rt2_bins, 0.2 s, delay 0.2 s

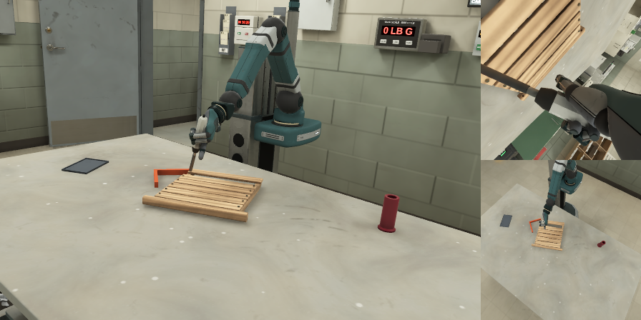R 83 -674 170, -53 -80 -26, 84 -47 -27, 0, tips 65 96 79, 22 32 68, 4 34 59. Base. Camera 977 -1580 501, -57 77 -29, 79 60 6

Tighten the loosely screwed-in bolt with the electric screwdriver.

0 155 142 130 124 113 135 255 128 128 128 128 128 128 128 128 128 128 128 128
